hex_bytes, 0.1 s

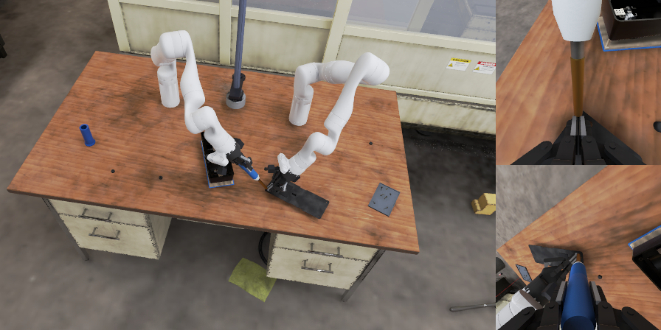R 54 1185 923, 51 86 7, -73 39 56, 30. L 178 1342 939, -51 86 -6, -12 0 99, 2. Camera 2151, 4 79 62, 100 -5 0

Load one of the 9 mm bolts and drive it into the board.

800800800800800800C478008008008007F8800EE7
